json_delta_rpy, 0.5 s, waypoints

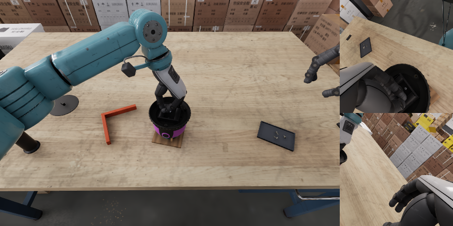R 478 -339 252, 18 9 -98, 89 41 21, 29, tips 15 25 124, 24 69 126, 6 69 125. L 525 20 126, 7 33 -94, 20 92 34, 0, tips 16 -44 122, 23 -53 125, 6 -54 123. Base. Head 0 50. Camera 188 0 497, 64 0 -77, 0 -100 0

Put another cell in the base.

{"right": {"position": {"x": -0.1, "y": -0.1, "z": 0.0}, "grip": 0.30, "thumb": {"thumb_x": 0.2, "thumb_y": 0.3, "thumb_z": 0.3}, "index": {"index_x": -0.1, "index_y": -0.8, "index_z": -0.2}}, "left": {"position": {"x": -0.6, "y": 0.1, "z": 32.0}, "grip": 0.29, "thumb": {"thumb_x": -0.1, "thumb_y": 19.6, "thumb_z": 2.5}, "index": {"index_x": 0.8, "index_y": -16.4, "index_z": 0.7}, "middle": {"middle_x": 0.0, "middle_y": -15.2, "middle_z": 1.8}}}
